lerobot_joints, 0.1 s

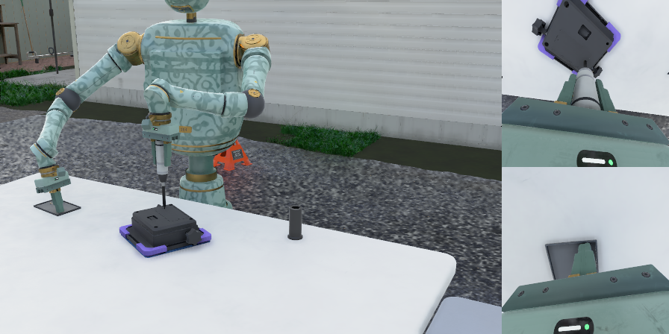R joints 40 46 -60 70 92 -71 -42, 461 -338 18, 5 21 -98, 97 -24 0, 0. L joints 66 18 -65 86 106 -127 89, 491 77 232, 2 -1 -100, -26 -97 0, 34. Torso joints 407. Base. Camera 2069 875 742, -91 -29 -29, -30 95 -1
{"right_j1.pos": 40.4, "right_j2.pos": 46.0, "right_j3.pos": -60.0, "right_j4.pos": 69.8, "right_j5.pos": 92.2, "right_j6.pos": -71.2, "right_j7.pos": -41.6, "right_grip.pos": 0, "left_j1.pos": 65.8, "left_j2.pos": 17.5, "left_j3.pos": -65.0, "left_j4.pos": 86.4, "left_j5.pos": 105.6, "left_j6.pos": -126.8, "left_j7.pos": 89.3, "left_grip.pos": 31, "t1.pos": 406.6, "forward.pos": 0.0, "left.pos": 0.0, "turn_left.pos": 0.0}

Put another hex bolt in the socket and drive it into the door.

{"right_j1.pos": 40.3, "right_j2.pos": 46.0, "right_j3.pos": -60.0, "right_j4.pos": 69.9, "right_j5.pos": 92.2, "right_j6.pos": -71.2, "right_j7.pos": -41.5, "right_grip.pos": 0, "left_j1.pos": 65.8, "left_j2.pos": 17.7, "left_j3.pos": -65.0, "left_j4.pos": 86.7, "left_j5.pos": 105.7, "left_j6.pos": -126.8, "left_j7.pos": 89.4, "left_grip.pos": 0, "t1.pos": 406.7, "forward.pos": 0.0, "left.pos": 0.0, "turn_left.pos": 0.0}
